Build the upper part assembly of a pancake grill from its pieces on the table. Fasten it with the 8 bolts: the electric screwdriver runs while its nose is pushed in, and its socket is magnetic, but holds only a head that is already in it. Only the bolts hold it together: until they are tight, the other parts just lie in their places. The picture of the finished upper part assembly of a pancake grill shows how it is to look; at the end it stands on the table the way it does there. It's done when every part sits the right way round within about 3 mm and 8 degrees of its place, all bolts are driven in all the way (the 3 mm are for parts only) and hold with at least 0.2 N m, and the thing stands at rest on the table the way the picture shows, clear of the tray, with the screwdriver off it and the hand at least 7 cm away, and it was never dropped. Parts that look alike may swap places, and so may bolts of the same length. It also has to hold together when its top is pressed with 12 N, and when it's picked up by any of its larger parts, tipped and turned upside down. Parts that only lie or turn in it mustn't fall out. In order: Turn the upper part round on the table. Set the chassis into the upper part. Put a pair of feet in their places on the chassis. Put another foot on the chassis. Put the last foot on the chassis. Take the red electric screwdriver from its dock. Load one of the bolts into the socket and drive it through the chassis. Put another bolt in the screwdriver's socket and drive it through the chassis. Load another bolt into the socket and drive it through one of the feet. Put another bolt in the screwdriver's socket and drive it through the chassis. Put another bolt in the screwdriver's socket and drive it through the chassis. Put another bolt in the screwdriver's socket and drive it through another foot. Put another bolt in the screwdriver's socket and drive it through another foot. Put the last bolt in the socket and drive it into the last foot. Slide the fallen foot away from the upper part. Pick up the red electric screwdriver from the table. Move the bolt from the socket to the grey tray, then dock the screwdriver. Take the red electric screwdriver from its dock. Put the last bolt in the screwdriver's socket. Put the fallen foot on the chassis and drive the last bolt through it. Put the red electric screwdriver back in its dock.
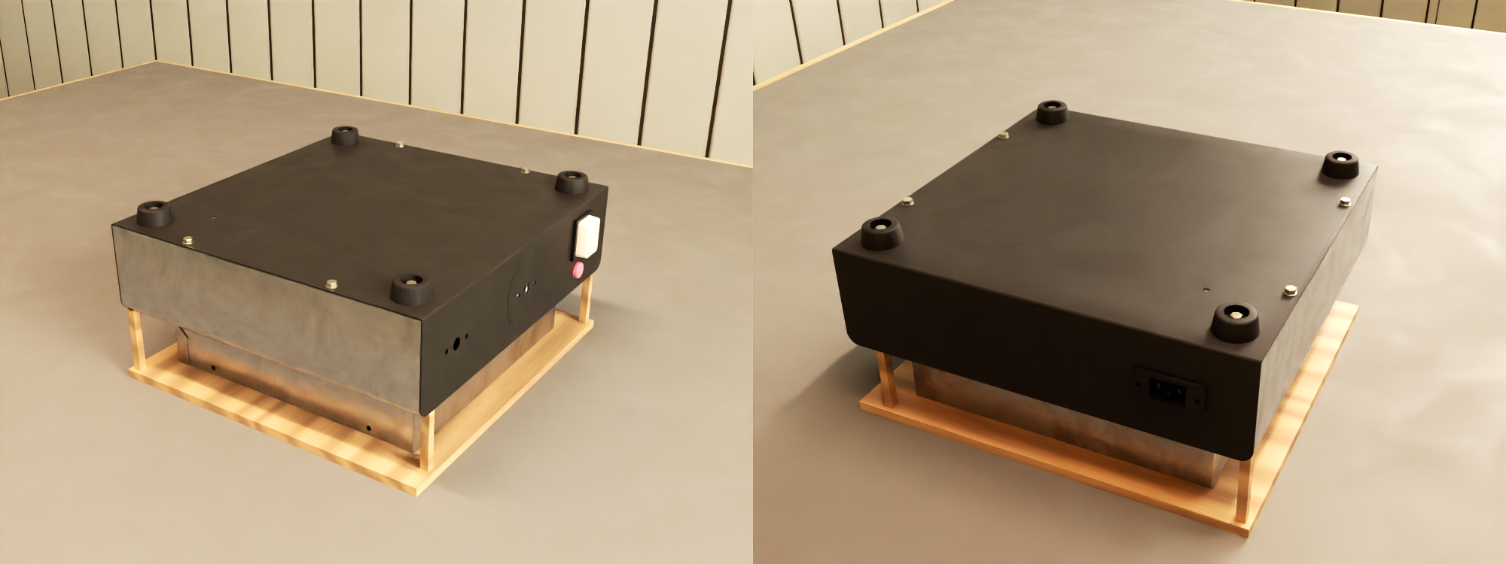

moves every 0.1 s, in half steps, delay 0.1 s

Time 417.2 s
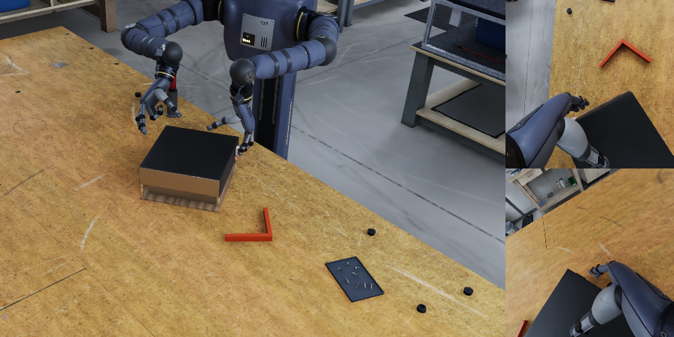C533 R445741670542561432411544484096t515488623i524604625m506605625r490540566l479539560e409718776 L495743653439579509421439503096t515512623i521394624m504394626r487393622l472396602e564690704

R481504553501474513500t500523504i500487502m500488501r500500497l500500497
R478516565500470515500t501534503i499482502m500482500r500500497l501500497
R478520571500468516500t501528501i499485500m500485499r500500497l501501497
R480520571500466516500t501525497i499486499m500486498r500500497
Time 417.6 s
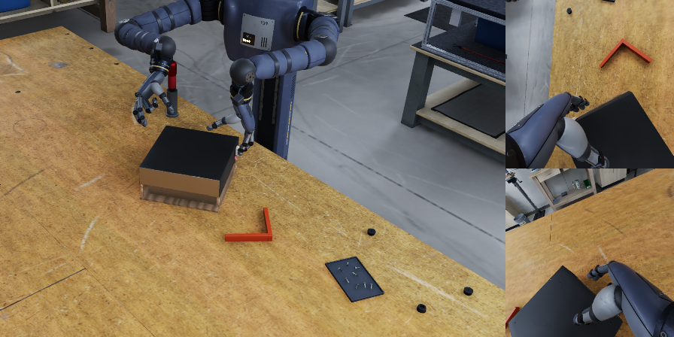C533 R442741682547565440412536469066t515510627i523589627m506593626r490540563l479539557e401719786 L495743653439579509421439503096t515512623i521394624m504394626r487393622l472396602e564690704

R482520572500466516500t501512496i500492498r500500497l500500498e460494578
R482520574500468516500t499493497i501493498m500490500r500500502l500500502
R480520573500468516500t499479499i501505499m500502501
R477520570500466516500t498487500i501503500m500501501r500499503l500500502
